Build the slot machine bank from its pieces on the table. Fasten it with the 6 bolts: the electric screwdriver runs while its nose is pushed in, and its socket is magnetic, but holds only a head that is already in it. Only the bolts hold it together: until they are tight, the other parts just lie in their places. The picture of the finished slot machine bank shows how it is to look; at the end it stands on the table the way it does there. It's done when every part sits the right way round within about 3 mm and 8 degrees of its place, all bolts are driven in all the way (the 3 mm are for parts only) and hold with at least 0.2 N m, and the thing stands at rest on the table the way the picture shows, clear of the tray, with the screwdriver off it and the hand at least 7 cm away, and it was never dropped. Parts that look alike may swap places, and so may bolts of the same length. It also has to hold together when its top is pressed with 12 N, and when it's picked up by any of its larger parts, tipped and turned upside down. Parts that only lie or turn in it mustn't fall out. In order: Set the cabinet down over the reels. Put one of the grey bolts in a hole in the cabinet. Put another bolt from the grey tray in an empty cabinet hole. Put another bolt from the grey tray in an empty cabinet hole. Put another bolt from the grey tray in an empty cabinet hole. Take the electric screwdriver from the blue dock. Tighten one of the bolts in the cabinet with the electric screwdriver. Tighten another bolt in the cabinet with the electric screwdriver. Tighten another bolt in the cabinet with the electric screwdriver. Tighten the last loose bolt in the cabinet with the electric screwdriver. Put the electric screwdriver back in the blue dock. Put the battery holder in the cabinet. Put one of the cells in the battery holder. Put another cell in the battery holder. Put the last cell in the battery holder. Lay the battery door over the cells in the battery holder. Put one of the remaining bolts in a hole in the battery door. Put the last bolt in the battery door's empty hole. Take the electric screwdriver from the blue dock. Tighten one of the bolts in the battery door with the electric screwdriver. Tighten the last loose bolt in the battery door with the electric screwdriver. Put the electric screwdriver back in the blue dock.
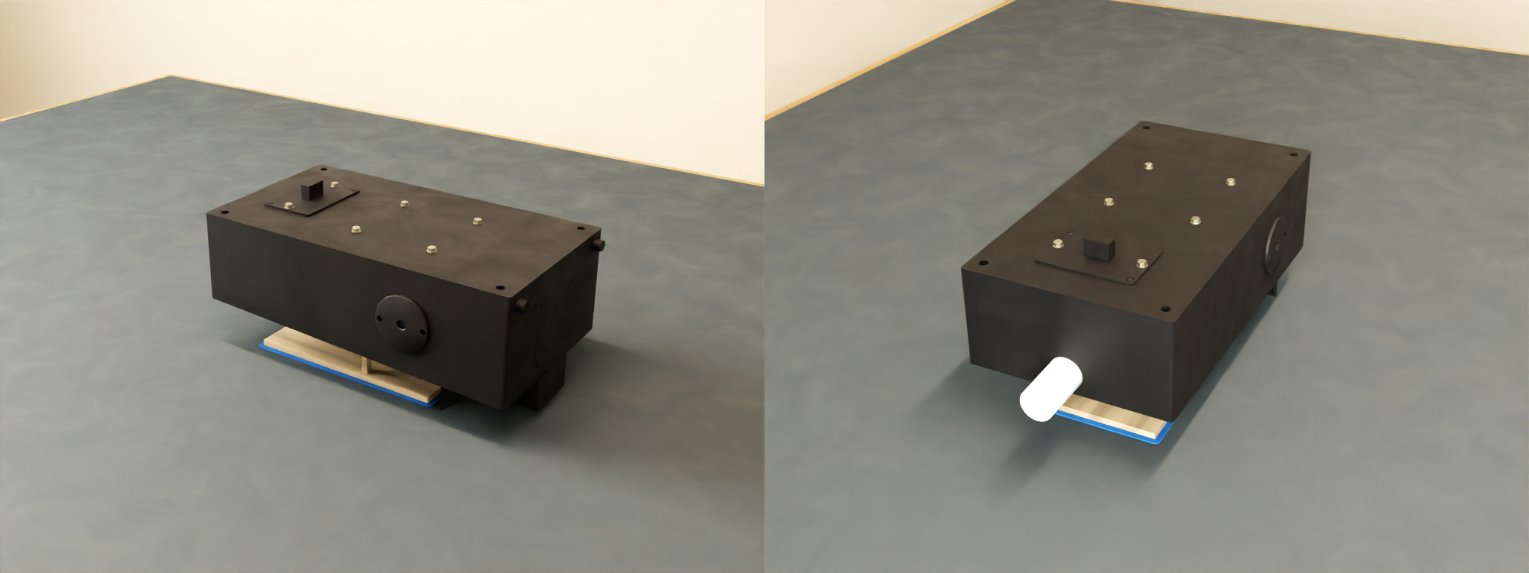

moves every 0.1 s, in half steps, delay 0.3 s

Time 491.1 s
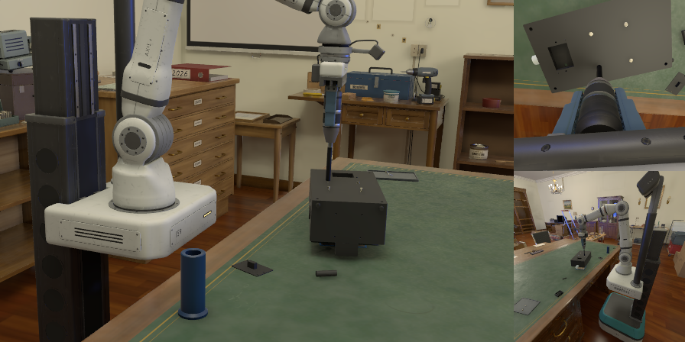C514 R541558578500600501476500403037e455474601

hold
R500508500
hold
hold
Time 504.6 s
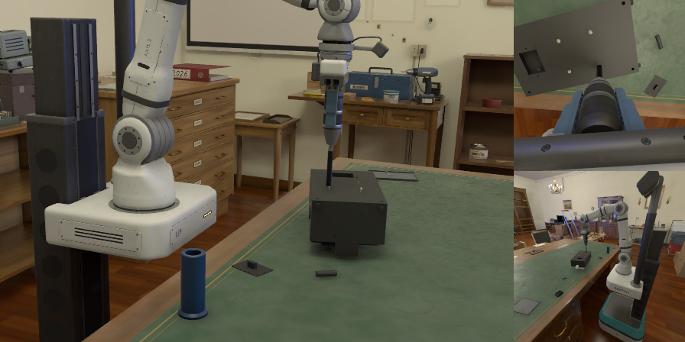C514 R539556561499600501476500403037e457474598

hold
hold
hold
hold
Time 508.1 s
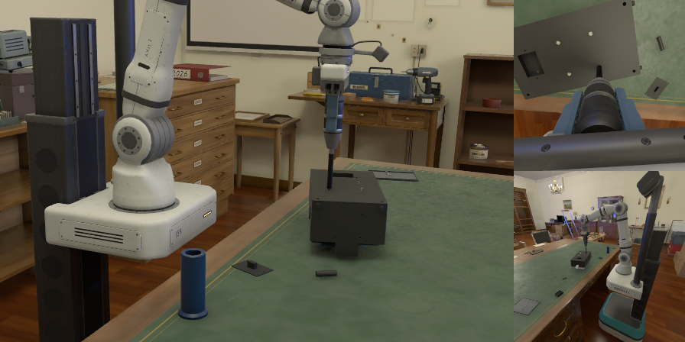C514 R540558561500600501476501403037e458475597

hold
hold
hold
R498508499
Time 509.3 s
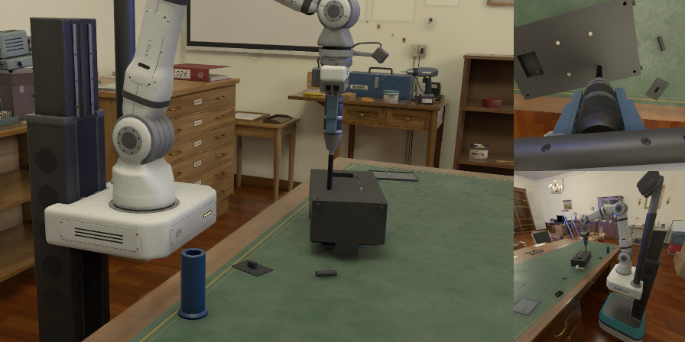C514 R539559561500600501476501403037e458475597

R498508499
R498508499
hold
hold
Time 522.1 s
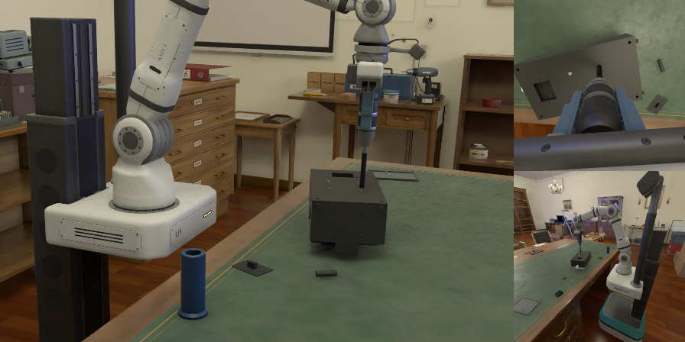C514 R556557560499600501476501403037e472479593

hold
hold
hold
hold
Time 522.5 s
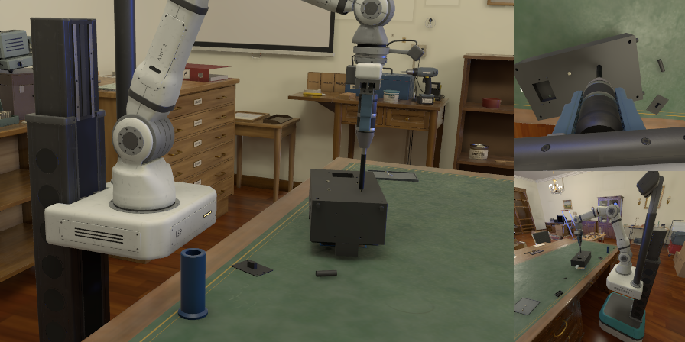C514 R556557560499600501476500403037e471479593

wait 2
R500500500
R500504500
R500508500
R500510500
hold
R499506502
R499508502
R498508499
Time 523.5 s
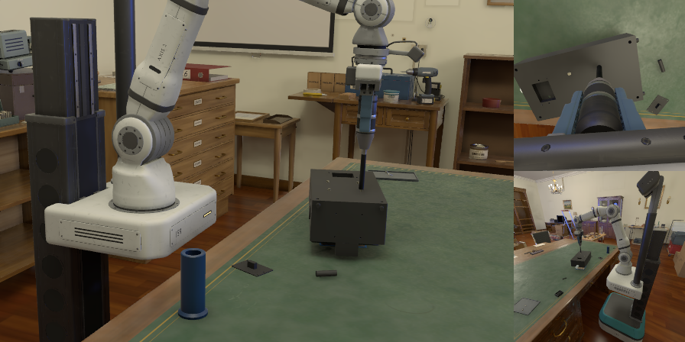C514 R556558560499600501476500403037e472479593

hold
hold
R501508498
hold
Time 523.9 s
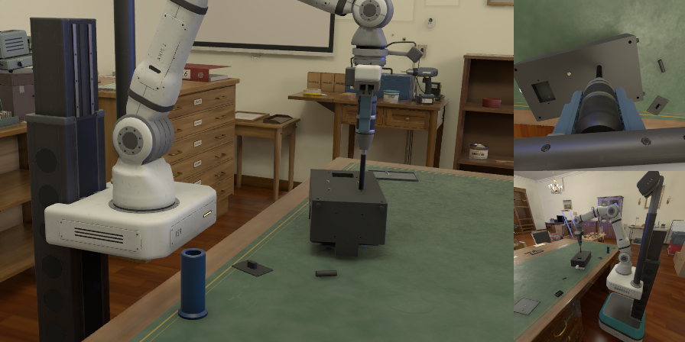C514 R556558560500600501476501403037e471479593

hold
R502508501
R499508502
hold
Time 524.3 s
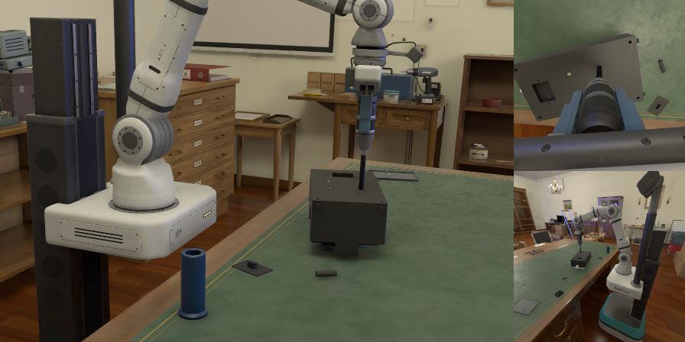C514 R556558560500600501476501403037e471479593

hold
R500508500
hold
hold
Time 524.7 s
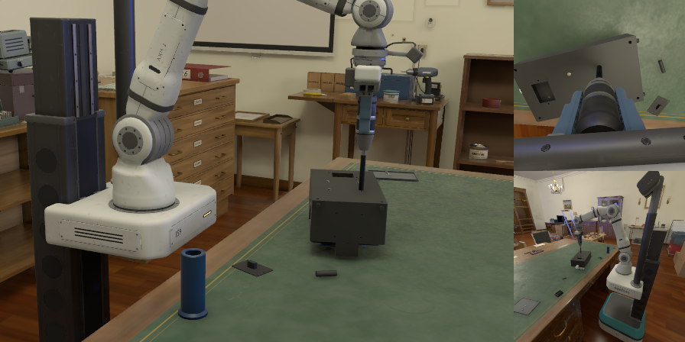C514 R556558560500600500476501403037e471479593

R498508499
hold
hold
R500508500
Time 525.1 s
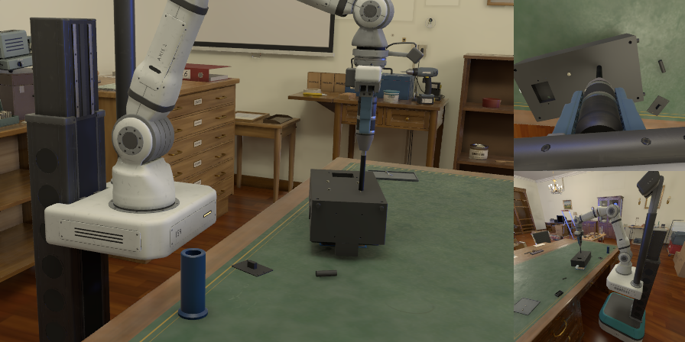C514 R556559560500600501477500403037e472479593

hold
hold
R500508500
hold
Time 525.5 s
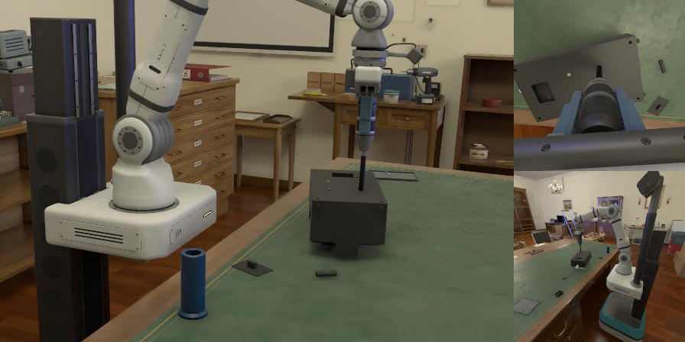C514 R556559560500600501477501403037e472479593

hold
hold
R500508500
hold
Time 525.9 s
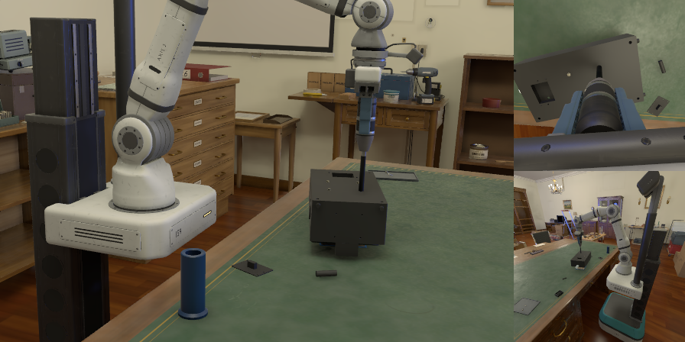C514 R556559560500600501477501403037e472479593

hold
hold
R500510500
hold
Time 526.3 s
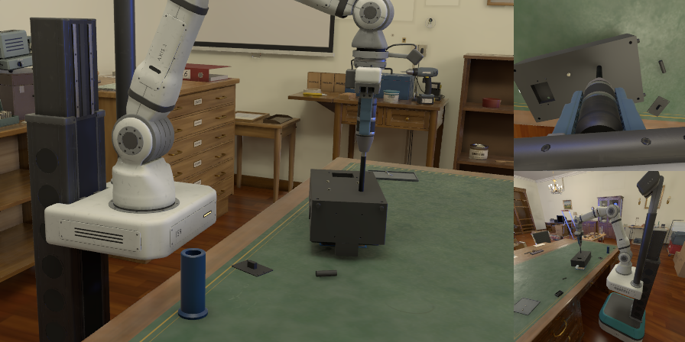C514 R556559560500600501477501403037e472479593

hold
hold
hold
hold
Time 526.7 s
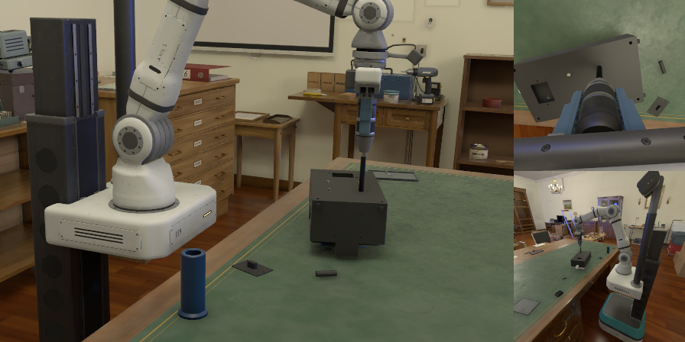C514 R556559560500600501477501403037e472479593

hold
hold
hold
hold
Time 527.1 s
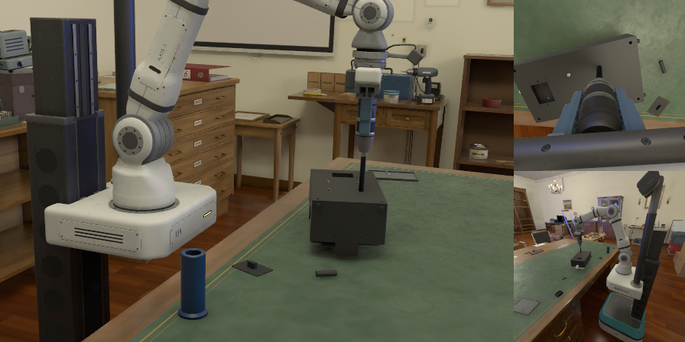C514 R556559560500600501476501403037e472479593

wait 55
R500504500
R498488499
R491472492
R465464469500504500500
R444462447500508500500
R433472432500514500500
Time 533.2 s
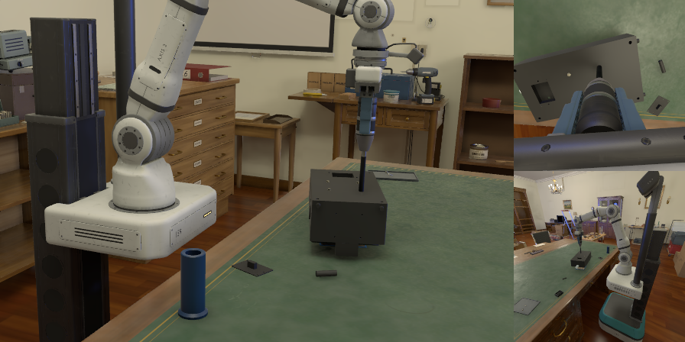C514 R556558560500600501476501403037e472479593

R433482425500522500500
R430490418500530500500
R427496416499534502500
R429498417499536502500
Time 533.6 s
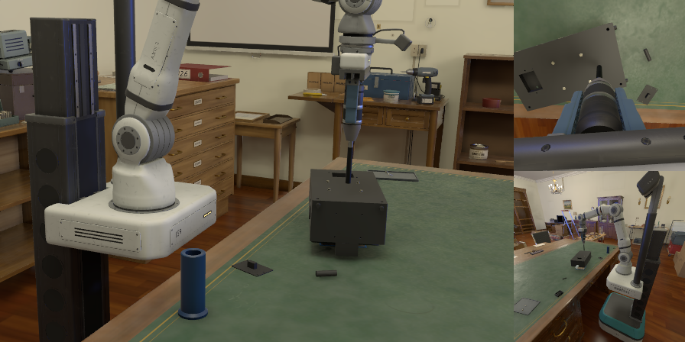C514 R546552550500600501471501404037e465477592

R429498420500538500500
R426502420500538500500
R424504423499538502500
R423502425499538502500
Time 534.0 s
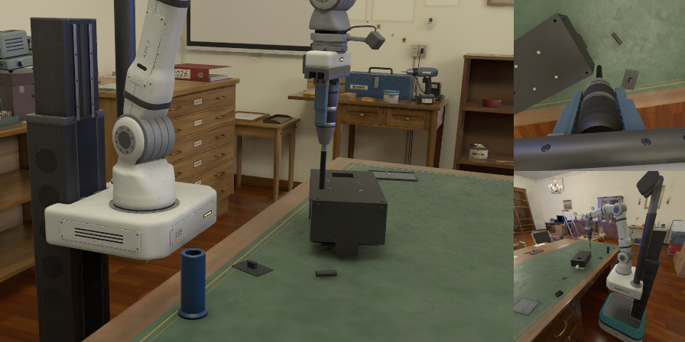C514 R530551533500600501449501414037e458476590

R421500424497538501500
R419502420497536501500
R420502418500536500500
R421502417500538500500
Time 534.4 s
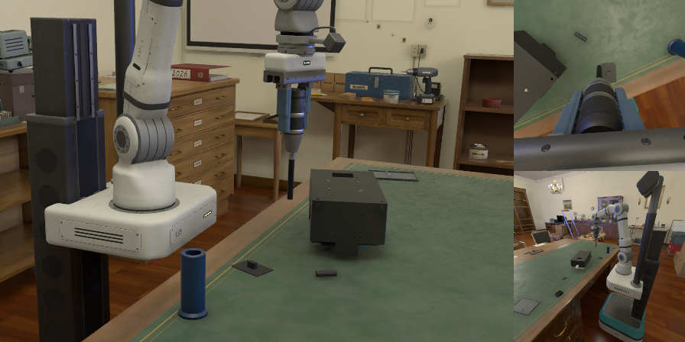C514 R514552517500600502427501432037e454476586

R423502418499536502500
R422504420499530502500
R427506423500524500500
R436508434500514500500
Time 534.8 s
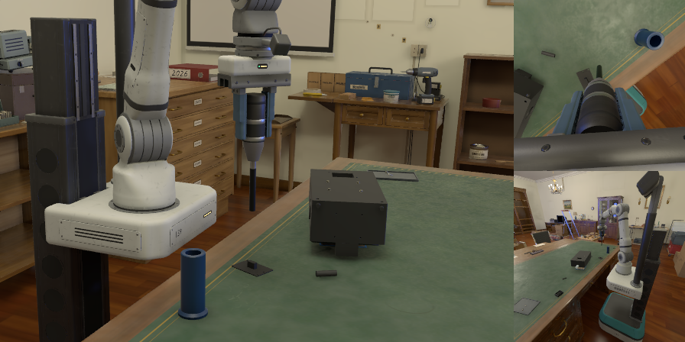C514 R494553498501600501410501457037e451477578

R450510449499506502500
R468516466
R483516479
R494508491
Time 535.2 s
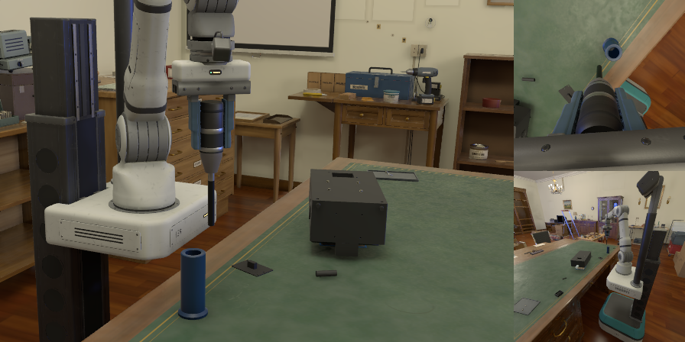C514 R480554485501600502404502471037e450479571

hold
R499498502
hold
hold
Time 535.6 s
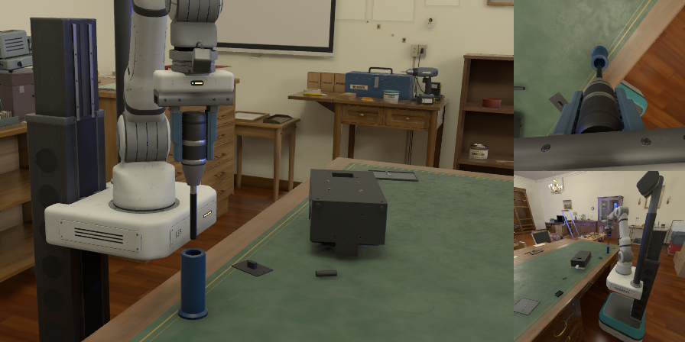C514 R475557480500600501404501471037e449481567

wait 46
R500500500
R499510497
R499524497
R501532498
R501536498498500499500
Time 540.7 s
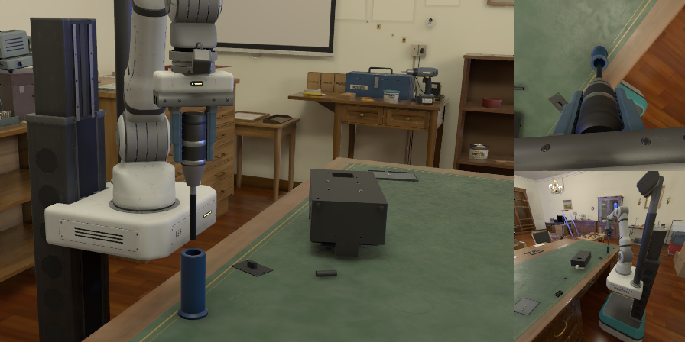C514 R475558480500600501404501471037e449481567

R501548498
R498558499
R501564498
R503562499
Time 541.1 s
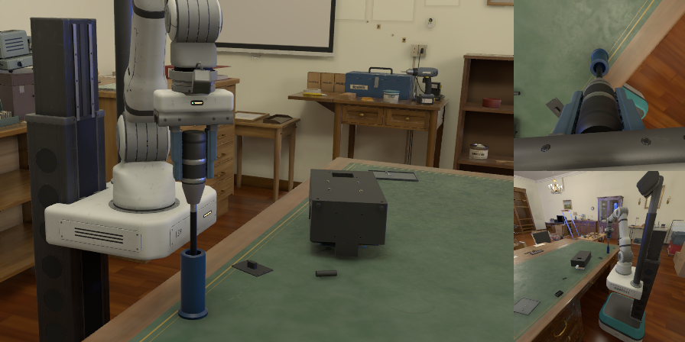C514 R475566479501600501404501471037e450482566

R502552501
R499536502
R497518501
R497508501
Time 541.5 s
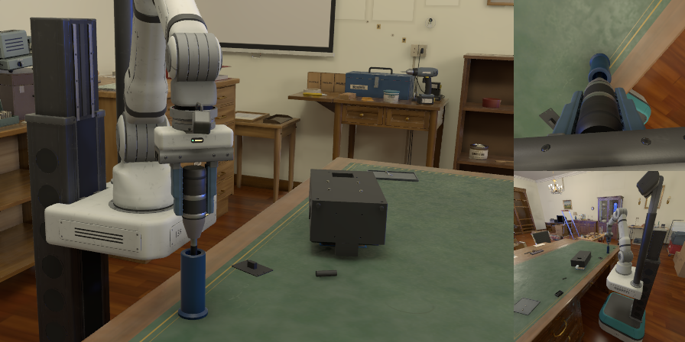C514 R476579479501600501404501471037e451484561

R500502500
R500502500
R500502500
R499504502
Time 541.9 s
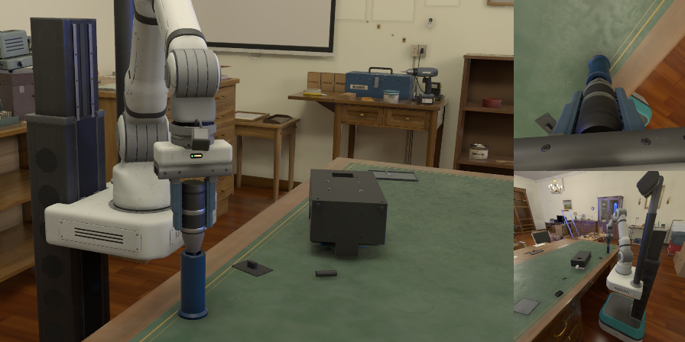C514 R475584479501600500404501471037e451485560

R501506503
R501508503
R500506500
R499504502
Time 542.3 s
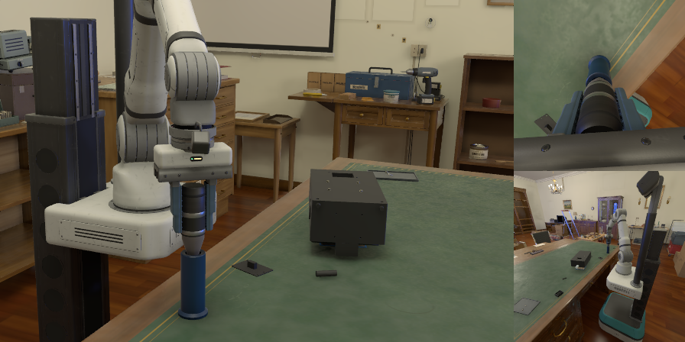C514 R475585479501600500404501471037e451485559

R498502499
hold
hold
hold
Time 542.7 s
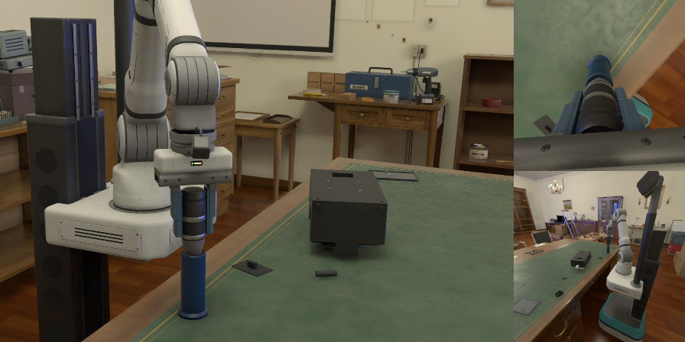C514 R475587479501600500404501471037e452485559

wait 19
R498502499498500499517
hold
hold
hold
hold
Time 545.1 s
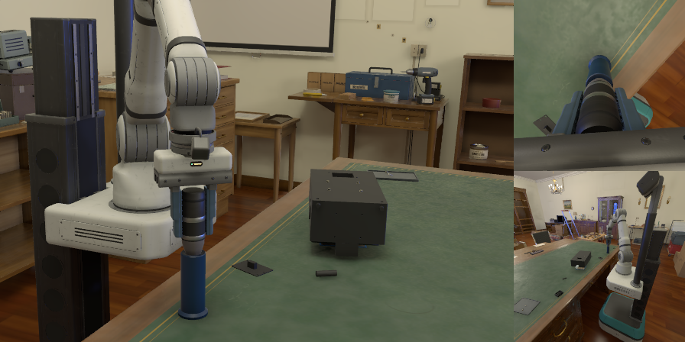C514 R475587479501600500404502471037e451485559

hold
hold
hold
hold
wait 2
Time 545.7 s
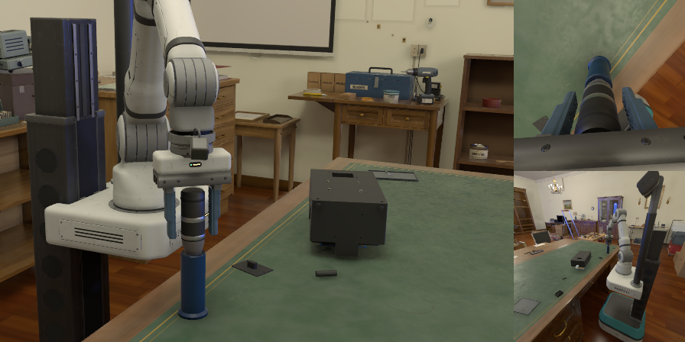C514 R475587479501600500404501471054e451485559

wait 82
R500498500
R500484500
R500466500
R499440502
R503420502
R521422522
R544440545
